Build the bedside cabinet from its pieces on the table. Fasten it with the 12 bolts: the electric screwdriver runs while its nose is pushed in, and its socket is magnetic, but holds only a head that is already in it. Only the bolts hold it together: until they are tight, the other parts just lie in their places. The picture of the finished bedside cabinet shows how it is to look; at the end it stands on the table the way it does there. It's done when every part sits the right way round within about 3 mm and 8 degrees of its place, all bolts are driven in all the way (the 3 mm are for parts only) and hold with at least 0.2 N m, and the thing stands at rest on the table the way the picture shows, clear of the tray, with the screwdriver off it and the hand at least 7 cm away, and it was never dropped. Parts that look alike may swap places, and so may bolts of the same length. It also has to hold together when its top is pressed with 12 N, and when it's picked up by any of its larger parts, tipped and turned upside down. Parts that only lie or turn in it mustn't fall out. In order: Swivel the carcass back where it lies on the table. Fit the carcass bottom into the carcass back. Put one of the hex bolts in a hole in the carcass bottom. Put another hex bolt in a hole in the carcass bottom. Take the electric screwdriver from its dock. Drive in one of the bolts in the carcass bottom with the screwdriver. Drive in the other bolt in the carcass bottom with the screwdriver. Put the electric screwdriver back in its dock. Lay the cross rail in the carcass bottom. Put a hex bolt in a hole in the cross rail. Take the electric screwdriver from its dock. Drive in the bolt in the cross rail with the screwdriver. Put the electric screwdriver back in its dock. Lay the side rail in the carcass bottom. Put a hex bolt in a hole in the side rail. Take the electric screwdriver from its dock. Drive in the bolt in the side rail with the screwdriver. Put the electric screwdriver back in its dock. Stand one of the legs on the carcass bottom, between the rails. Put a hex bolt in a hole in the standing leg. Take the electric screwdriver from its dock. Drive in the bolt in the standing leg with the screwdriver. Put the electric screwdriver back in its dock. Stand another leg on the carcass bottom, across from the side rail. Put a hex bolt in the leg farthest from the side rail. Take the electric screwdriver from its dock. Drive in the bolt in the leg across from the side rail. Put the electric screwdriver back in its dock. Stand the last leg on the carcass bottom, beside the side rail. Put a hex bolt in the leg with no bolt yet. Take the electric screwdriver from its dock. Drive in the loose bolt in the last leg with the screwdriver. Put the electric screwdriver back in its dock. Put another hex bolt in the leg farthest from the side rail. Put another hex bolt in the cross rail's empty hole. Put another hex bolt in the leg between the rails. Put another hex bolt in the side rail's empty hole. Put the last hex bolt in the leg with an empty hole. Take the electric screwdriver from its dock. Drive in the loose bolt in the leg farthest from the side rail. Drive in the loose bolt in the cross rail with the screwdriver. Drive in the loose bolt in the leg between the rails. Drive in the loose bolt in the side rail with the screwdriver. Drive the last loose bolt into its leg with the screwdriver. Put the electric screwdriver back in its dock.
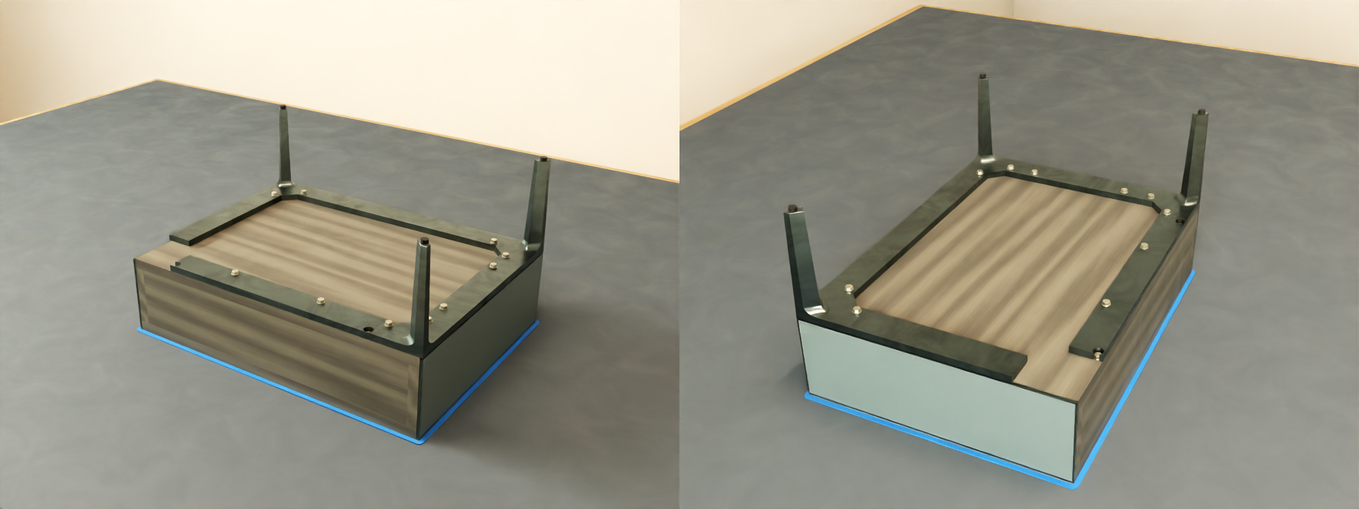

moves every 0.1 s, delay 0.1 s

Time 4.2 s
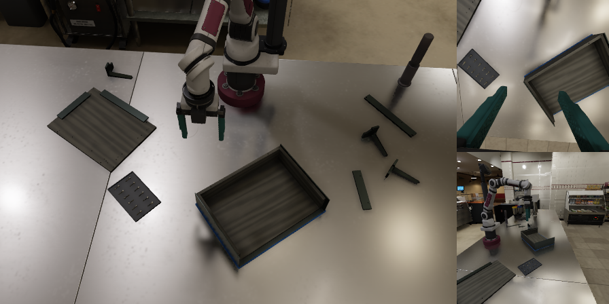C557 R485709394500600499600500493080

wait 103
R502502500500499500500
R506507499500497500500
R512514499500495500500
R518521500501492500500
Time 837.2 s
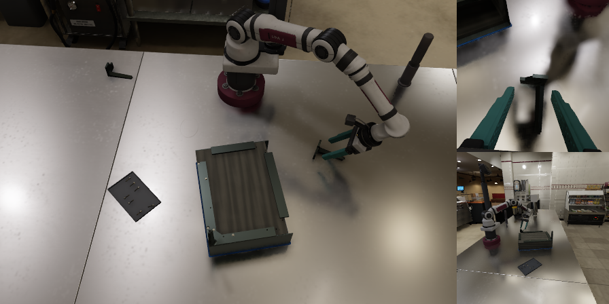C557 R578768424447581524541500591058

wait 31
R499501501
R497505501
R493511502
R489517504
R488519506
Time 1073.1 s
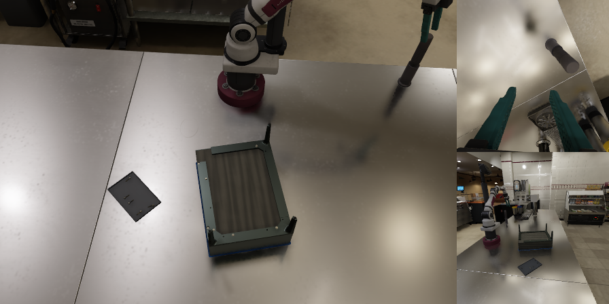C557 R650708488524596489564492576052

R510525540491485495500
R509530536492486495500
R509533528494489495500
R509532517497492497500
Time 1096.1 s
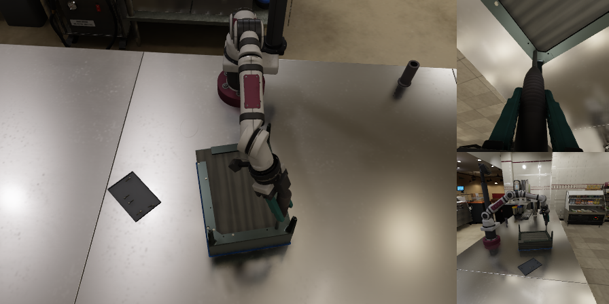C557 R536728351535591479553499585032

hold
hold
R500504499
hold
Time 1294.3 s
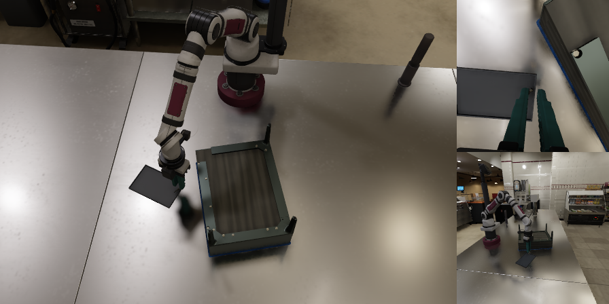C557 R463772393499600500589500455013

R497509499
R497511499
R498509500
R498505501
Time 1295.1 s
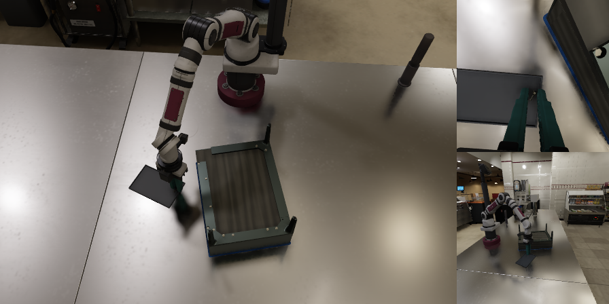C557 R460777393499600500589500455013

R495500502
R495500502
R495500502
R496500502
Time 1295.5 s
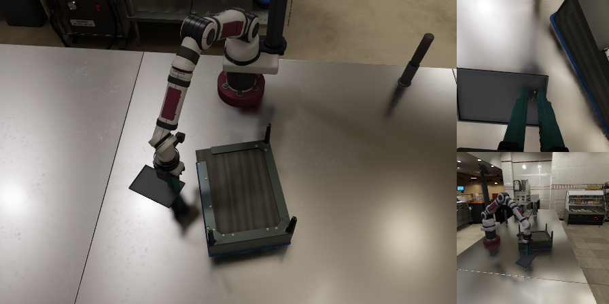C557 R458777394499600500589500455013

hold
R499500501
hold
R500500500
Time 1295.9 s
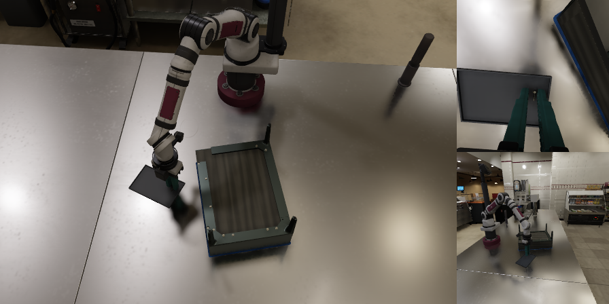C557 R458777394499600500589500455013

hold
hold
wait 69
R500499500
R500498500
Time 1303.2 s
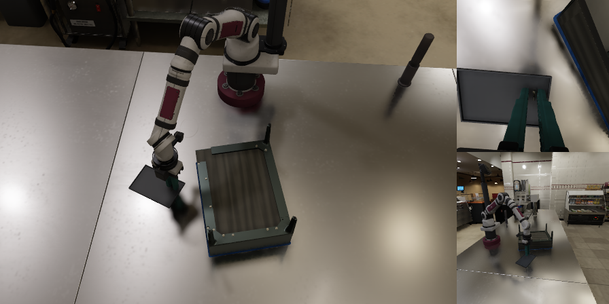C557 R458777394499600500589500455013

R500496500
R501494500498500501500
R501493500496499502500
R501493500493499503500
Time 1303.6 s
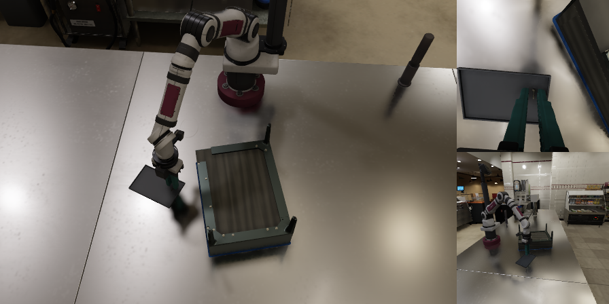C557 R458774394498600497590500456013

R501493501491499504500
R501495501491499505500
R501497501492500504500
R500498501494500503500
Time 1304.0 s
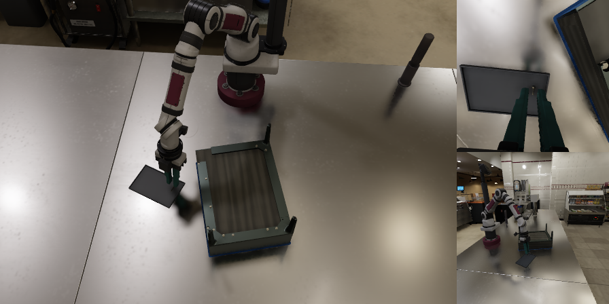C557 R458772395492598484590500456013

R500498501496500502500
hold
hold
hold
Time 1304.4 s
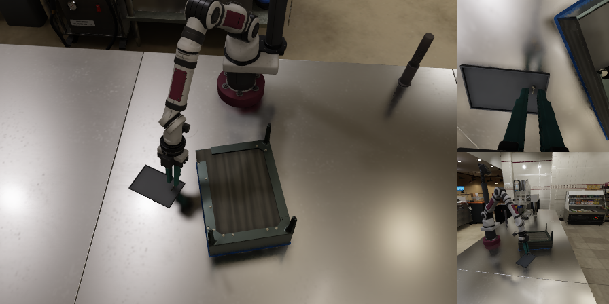C557 R458772395490598481590501456013

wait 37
R500503500
R500506500
R500510500500501500500
R501513501
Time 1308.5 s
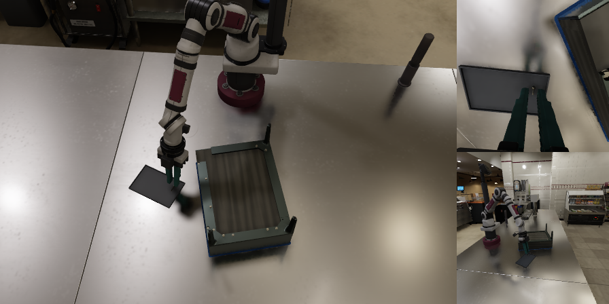C557 R458774395490598481590501456013

R501511501500501500500
R500507500
hold
hold
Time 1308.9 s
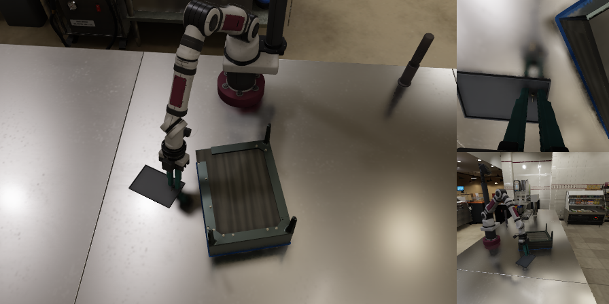C557 R458778395490598481589500455013

R500500500500500500487
hold
hold
hold
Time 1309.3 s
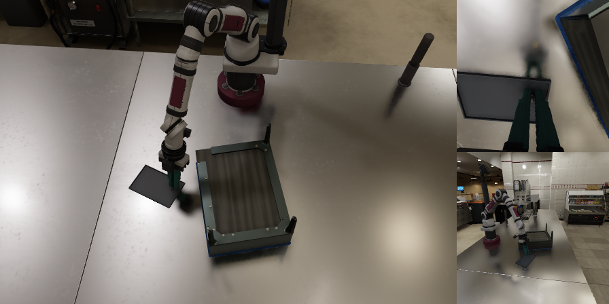C557 R458778395490598481589500455006

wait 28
R500497500
R501492499
R502486497500502499500
R504482495501503497500
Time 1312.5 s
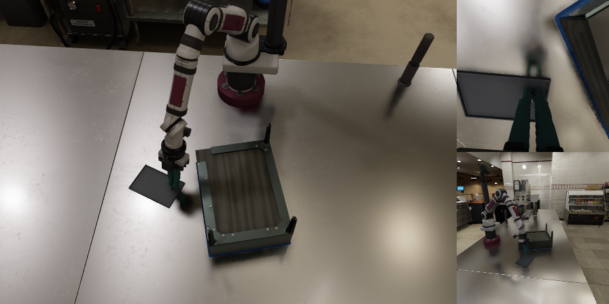C557 R459775395490598481589500455006

R507478492502506495500
R510475490502509493500
R514475487502512490500
R519477484503514488500
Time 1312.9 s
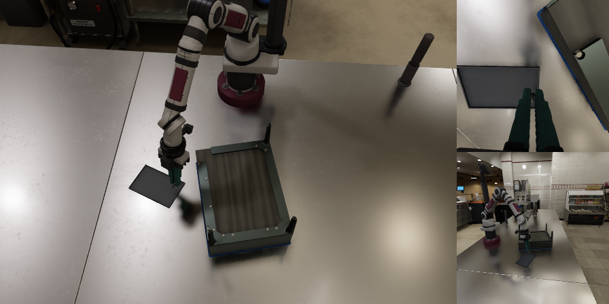C557 R462766391496599484584495446006

R523480484503515487500
R525482485503515487500
R526485485503514487500
R527488485504514487500
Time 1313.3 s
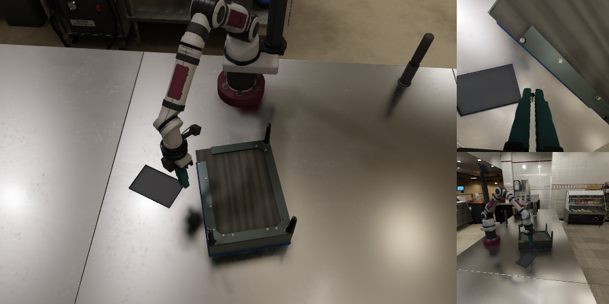C557 R472757385510599488568484429006

R529490485504514486500
R531491485503513486500
R532493486503513486500
R533493486504513486500
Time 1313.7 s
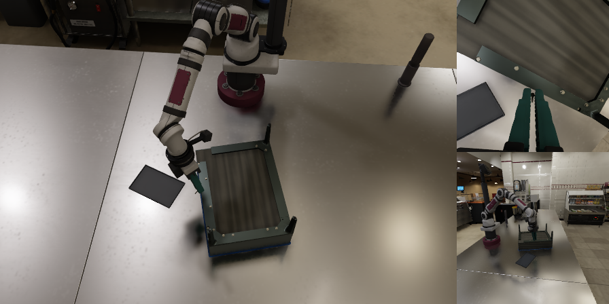C557 R482753379525596490552479417006

R534493486504513485500
R535492486504512484500
R535492485504512484500
R533492485504512484500
